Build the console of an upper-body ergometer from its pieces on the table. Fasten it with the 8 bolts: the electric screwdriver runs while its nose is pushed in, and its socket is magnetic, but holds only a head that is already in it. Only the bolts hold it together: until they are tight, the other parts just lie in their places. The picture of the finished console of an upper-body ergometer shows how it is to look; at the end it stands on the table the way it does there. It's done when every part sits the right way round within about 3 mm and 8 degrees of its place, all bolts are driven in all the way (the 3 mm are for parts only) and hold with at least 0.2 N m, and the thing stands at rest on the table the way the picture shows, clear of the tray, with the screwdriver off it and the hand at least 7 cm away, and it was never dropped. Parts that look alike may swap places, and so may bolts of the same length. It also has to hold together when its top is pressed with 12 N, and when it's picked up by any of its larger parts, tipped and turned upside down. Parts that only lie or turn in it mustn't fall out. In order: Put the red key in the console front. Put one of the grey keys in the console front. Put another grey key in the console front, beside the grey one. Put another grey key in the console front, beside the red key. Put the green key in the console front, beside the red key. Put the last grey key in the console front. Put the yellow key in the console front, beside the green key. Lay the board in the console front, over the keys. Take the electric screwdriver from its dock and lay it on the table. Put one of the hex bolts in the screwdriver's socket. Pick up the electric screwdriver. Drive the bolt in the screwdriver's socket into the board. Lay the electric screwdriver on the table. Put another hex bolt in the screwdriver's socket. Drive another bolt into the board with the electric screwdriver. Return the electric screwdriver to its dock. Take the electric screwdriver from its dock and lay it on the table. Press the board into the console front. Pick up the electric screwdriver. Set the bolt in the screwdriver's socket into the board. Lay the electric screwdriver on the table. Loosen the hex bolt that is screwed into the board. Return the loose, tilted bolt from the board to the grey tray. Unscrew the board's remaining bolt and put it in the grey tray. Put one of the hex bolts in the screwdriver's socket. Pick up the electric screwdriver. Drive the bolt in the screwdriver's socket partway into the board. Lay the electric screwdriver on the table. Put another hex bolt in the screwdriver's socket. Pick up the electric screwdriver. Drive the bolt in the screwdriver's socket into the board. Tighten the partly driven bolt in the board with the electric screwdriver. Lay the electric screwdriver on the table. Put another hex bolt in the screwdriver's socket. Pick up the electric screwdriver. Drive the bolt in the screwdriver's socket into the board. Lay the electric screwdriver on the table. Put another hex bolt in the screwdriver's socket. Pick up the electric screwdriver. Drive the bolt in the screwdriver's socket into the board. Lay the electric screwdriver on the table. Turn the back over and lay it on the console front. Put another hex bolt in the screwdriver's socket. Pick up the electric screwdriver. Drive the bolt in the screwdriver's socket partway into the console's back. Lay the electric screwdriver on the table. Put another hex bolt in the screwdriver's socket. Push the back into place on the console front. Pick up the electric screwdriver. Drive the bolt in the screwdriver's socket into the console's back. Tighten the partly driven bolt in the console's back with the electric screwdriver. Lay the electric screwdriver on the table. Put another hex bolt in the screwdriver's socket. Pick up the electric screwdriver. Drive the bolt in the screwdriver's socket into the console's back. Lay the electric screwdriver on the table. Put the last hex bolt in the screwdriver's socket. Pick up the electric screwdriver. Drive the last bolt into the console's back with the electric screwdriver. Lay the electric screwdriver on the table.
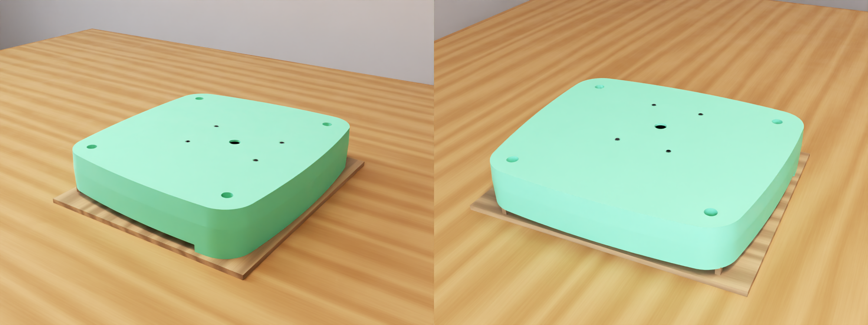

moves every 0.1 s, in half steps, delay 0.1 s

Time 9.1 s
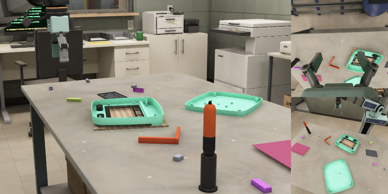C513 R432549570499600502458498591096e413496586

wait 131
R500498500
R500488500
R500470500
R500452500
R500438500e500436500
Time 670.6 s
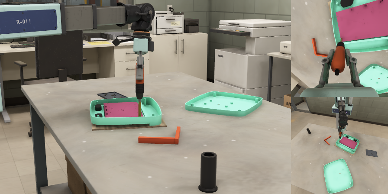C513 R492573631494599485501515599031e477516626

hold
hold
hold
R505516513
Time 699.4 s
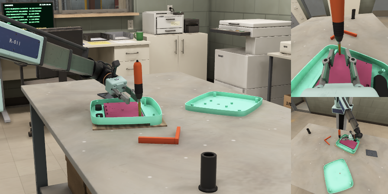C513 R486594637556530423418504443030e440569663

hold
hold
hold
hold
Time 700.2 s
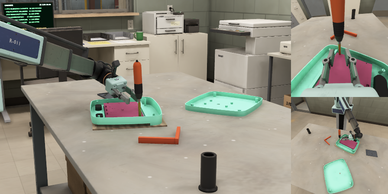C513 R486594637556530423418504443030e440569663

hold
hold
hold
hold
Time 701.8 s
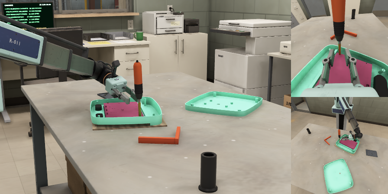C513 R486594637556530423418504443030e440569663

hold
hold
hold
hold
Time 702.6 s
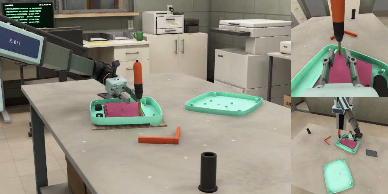C513 R486594637556530423418504443030e440569663

R515508479503504501492
R523512470503506501500
R526512466
R526512466
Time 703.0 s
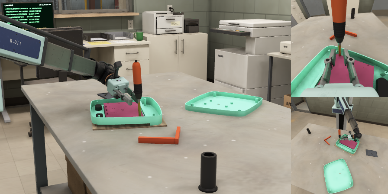C513 R488595634554531422417504444022e443569660

R523512470500502500500
R518512474
R517512476
R511508483
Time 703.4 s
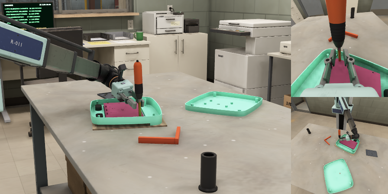C513 R492597629553532421416504446022e447571656

hold
hold
R500500500500500500478
hold
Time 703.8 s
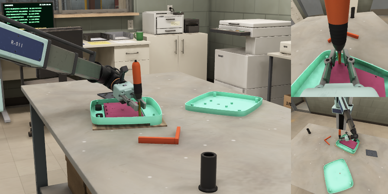C513 R494599627553532421416505446022e448572654

hold
hold
hold
hold
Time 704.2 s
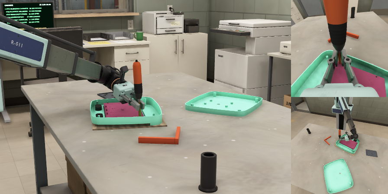C513 R494599627553532421416505446008e448572654

hold
hold
hold
hold
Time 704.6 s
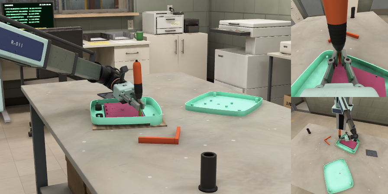C513 R494599627553532421416505446008e448572654

hold
hold
hold
R500500500501498502500
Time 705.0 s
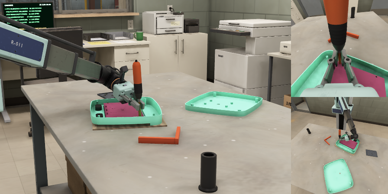C513 R494598627553532421416505446009e448572654

R500500500499492503500
R498500501499484503500
R497500499498478501500
R497500499500474500500
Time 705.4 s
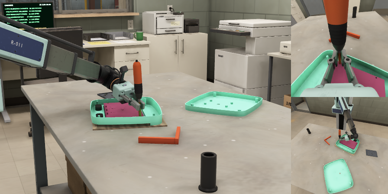C513 R494598627556532424419505442009e446571653

R497500499498472501500
R499500498499472503500
R499500498500468500500
R499500498498468501500
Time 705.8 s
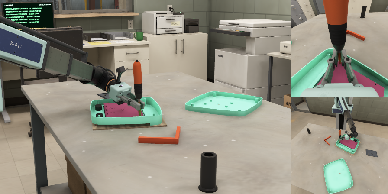C513 R494598627568532434429505430009e440571647

R499500498498466501500
R500500500498466501500
R500500500498464501500
R500500500498464501500
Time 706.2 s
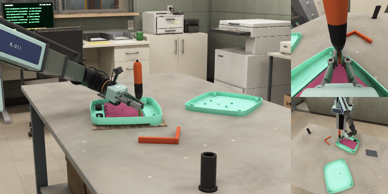C513 R494598628578532446442505419009e434570638

R500500500500462500500
R500500500500462500500
R500500500498464501500
R503500501498464501500
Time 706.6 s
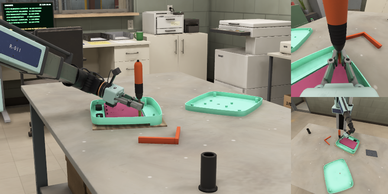C513 R494598628589532467464505407009e429570628

R502500499500462500500
R500500500500462500500
R500500500500462500500
R500502500500466500500
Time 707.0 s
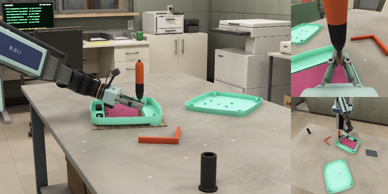C513 R494598629594532488486505401009e426569617

R500502500500468500500
R500502500500468500500
R500502500498470501500
R500502500498470501500
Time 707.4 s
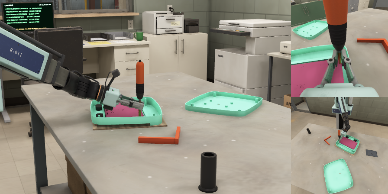C513 R494598630594532508506505400009e425568606

R500502500498472501500
R500502500500474500500
R500502500500478500500
R500502500498482501500
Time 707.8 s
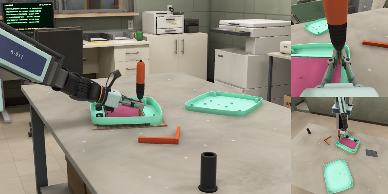C513 R494598630592532523522505403009e426568598

R500502500498488501500
hold
hold
hold
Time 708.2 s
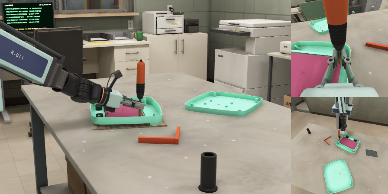C513 R494598630589532532533505406009e427567594

hold
hold
hold
hold
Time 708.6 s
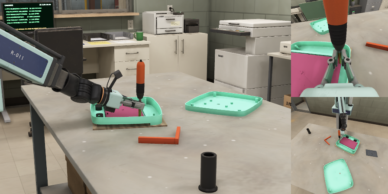C513 R494598630589532533533505406009e427567594

hold
hold
hold
R501502497500500500500
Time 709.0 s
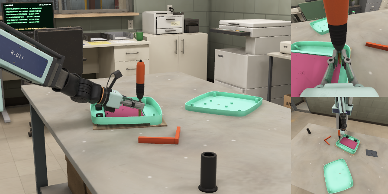C513 R494598631589532532532505405009e427567595

hold
hold
hold
hold
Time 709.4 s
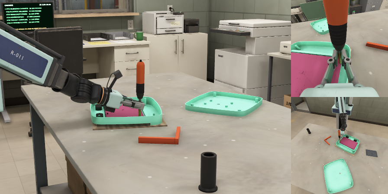C513 R494598631589532533533505406009e427567594

hold
hold
hold
hold
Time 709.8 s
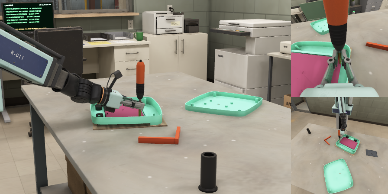C513 R494598630589532533533505406009e427567594

hold
hold
hold
hold
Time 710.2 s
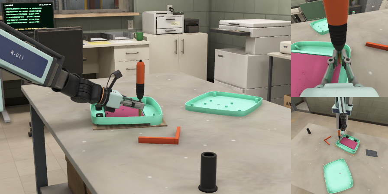C513 R494598630589532533533505406009e427567594

hold
hold
hold
hold
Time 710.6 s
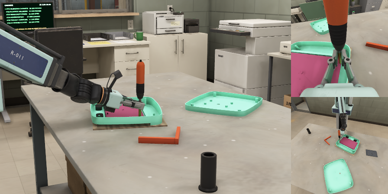C513 R494598630589532532533505406009e427567594

hold
hold
hold
hold
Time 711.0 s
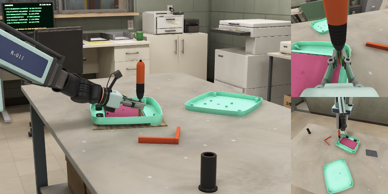C513 R494598630589532532532505406009e427568594

hold
hold
hold
hold
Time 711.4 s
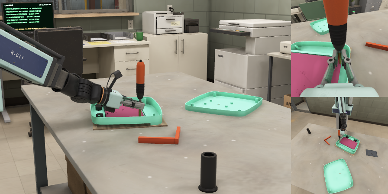C513 R494598630589532532533505406009e427567594

hold
hold
hold
hold
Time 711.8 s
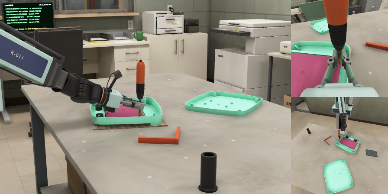C513 R494598630589532533533505406009e427567594

hold
hold
hold
hold
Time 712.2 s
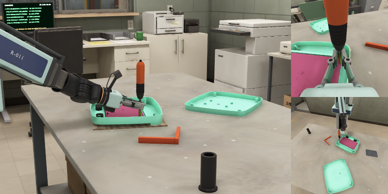C513 R494598630589532532532505405009e427568595

hold
hold
hold
hold
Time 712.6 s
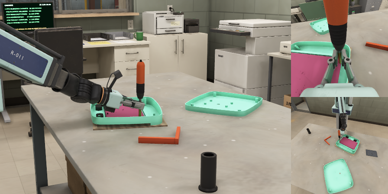C513 R494598630589532532533505406009e427567594

hold
hold
hold
hold
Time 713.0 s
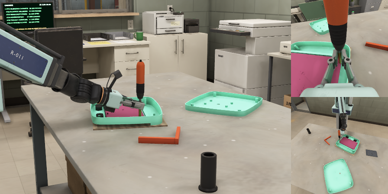C513 R494598630589532532532505405009e427567595

hold
hold
hold
hold
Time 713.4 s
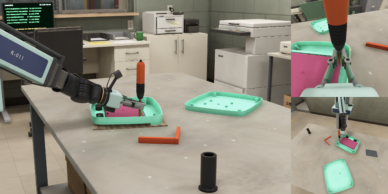C513 R494598630589532533533505406009e427567594

hold
hold
hold
hold
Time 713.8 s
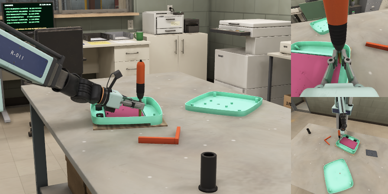C513 R494598630589532532532505406009e427567594

hold
hold
R502502499497502499517
R502502499500500500500
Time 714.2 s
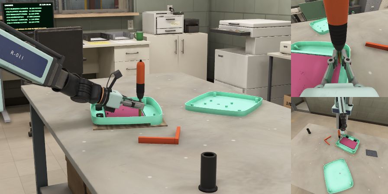C513 R494598630589532532532505405009e427567594

hold
R500498500500500500500
hold
hold
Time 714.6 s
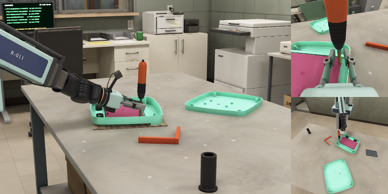C513 R494599630589532532532505405026e427568594

hold
hold
hold
hold
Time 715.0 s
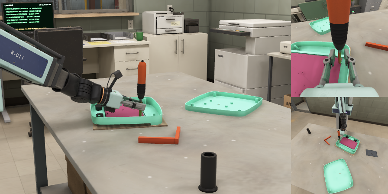C513 R494598630589532532532505405026e427567594

hold
hold
hold
hold
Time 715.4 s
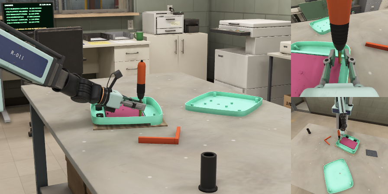C513 R494598630589532532532505405026e427567594

hold
hold
hold
hold
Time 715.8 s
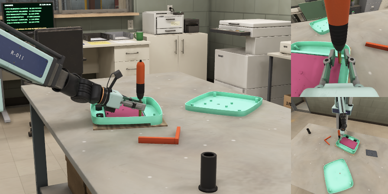C513 R494598630589532532532505405026e427567594

hold
hold
hold
hold
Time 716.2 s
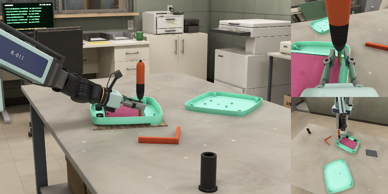C513 R494598630589532532532505405026e427567594

hold
hold
hold
hold
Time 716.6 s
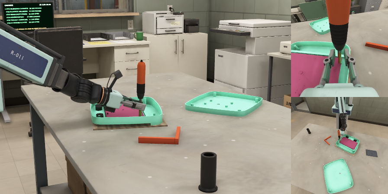C513 R494598630589532532532505405026e427567594

hold
hold
hold
hold
